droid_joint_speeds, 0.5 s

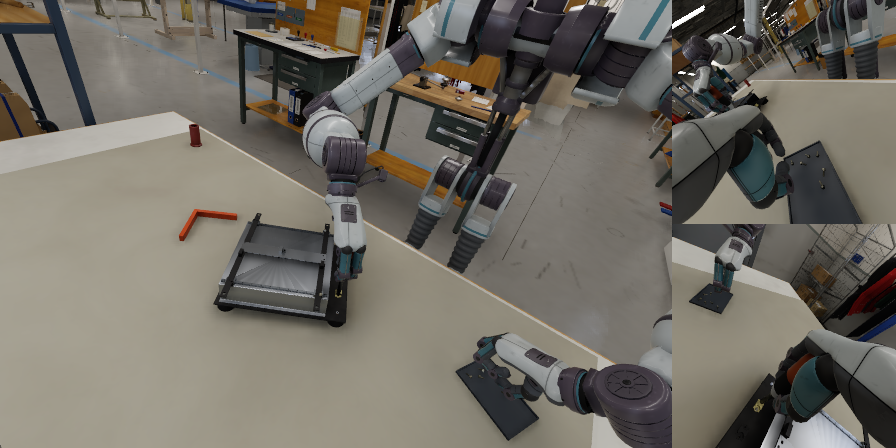R joints 37 37 -45 108 45 -65 3, 606 -80 132, 0 -1 -100, 71 71 0, 21, tips 20 34 153, 34 77 154, 9 74 154. L joints 73 54 -101 79 134 -62 -108, 561 290 56, -5 -15 -99, 33 93 -16, 1, tips 24 -43 133, 27 -75 135, 8 -54 93. Torso joints 569. Base. Camera 1074 167 652, -68 -42 -60, -61 78 15

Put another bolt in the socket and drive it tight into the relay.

[0.00, 0.00, 0.00, 0.00, 0.00, 0.00, 0.00, 0.94, 0.000, 0.000, 0.000, 0.000, 0.000, 0.000, 0.000, 0.000, 0.000, 0.00, 0.00, 0.00, 0.00, 0.00, 0.00, 0.00, 0.99, 0.000, 0.000, 0.000, 0.000, 0.000, 0.000, 0.000, 0.000, 0.000, 0.000, 0.000, 0.000, 0.000]
